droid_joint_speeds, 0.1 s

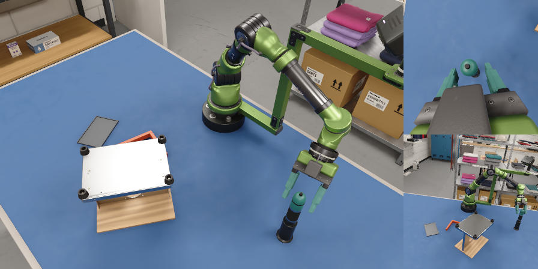R joints -55 31 31 92 -81 74 82, 225 466 175, 60 11 -79, 17 -99 -1, 62. Camera 737 625 913, -49 -49 -72, -72 70 1

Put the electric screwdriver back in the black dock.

[-0.01, -0.14, 0.15, -0.01, 0.02, 0.24, -0.12, 0.34]
